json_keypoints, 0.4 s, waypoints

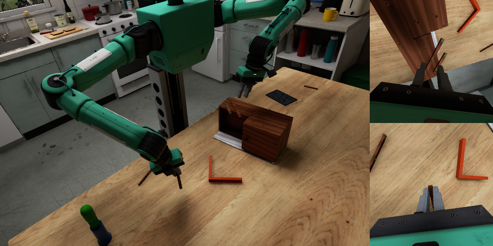R 502 -435 861, -4 36 -93, 52 80 28, 9. L 477 -22 997, -15 -25 -96, -29 -91 29, 26. Base. Camera 1002 -740 1544, -63 47 -61, 65 75 -10
{"right": {"points": [507.8, -478.0, 972.6, 494.9, -446.5, 856.6, 510.0, -423.3, 864.8]}, "left": {"points": [495.6, 8.4, 1112.0, 470.4, -42.5, 1003.8, 483.9, -0.6, 990.7]}, "base": [0.0, 0.0, 0.000]}

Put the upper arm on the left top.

{"right": {"points": [522.0, -405.2, 1008.1, 508.1, -323.7, 920.6, 519.8, -312.0, 931.9]}, "left": {"points": [529.2, 58.0, 1130.5, 503.7, -24.4, 1044.0, 501.7, 14.4, 1019.7]}, "base": [0.0, -0.1, 0.000]}
